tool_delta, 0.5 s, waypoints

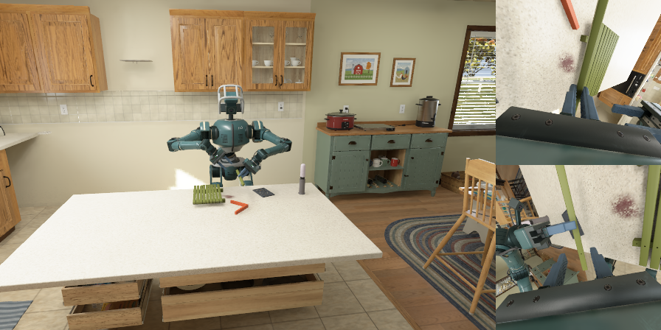R -135 599 2002, 70 71 11, -70 71 -12, 44. L -47 668 1973, -69 71 -12, -70 -70 -11, 10. Base. Camera 1568, 0 29 96, 100 0 0

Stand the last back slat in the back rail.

R473501555500500500498 L500500500500500500490 B500500500
